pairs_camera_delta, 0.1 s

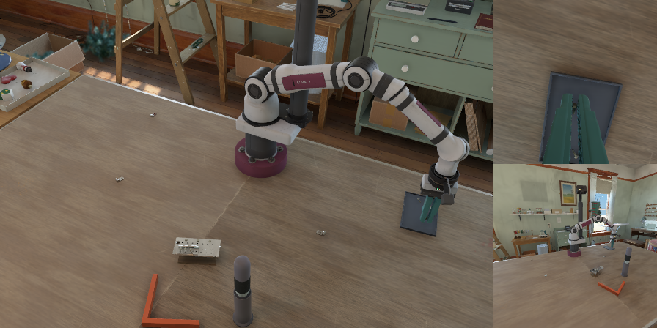R 494 147 1205, 1 76 66, -96 -17 21, 6. Camera 1718, -1 -75 -67

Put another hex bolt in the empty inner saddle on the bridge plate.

position x=-36 y=-3 z=-33 rotation rx=-2.0 ry=+1.1 rz=+6.3 grip=-6
